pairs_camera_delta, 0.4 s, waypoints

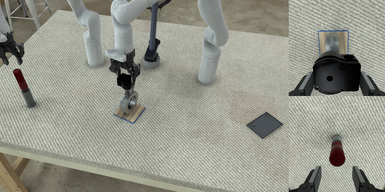R -576 -157 1163, 0 71 70, -100 2 -3, 50. L -82 -88 1177, -1 71 70, -86 -37 36, 68. Camera 989, 0 -71 -70

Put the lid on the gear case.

R: position x=+0 y=+0 z=+0 | L: position x=+0 y=+3 z=+2 grip=-8
